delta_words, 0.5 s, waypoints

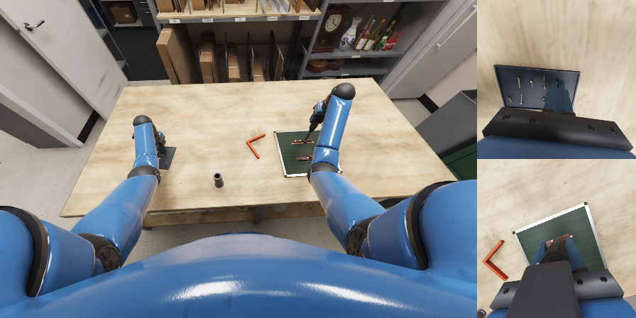R 396 590 589, 4 94 34, 99 0 -11, 37. L -434 758 511, 0 100 -1, 19 1 98, 2. Base. Camera 773, 0 86 52, 100 0 0

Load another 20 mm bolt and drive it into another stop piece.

R left 2 up 1 near 2 tipaway 0 close 10 L down 1 near 1 tipaway 0 close 2 B500500500
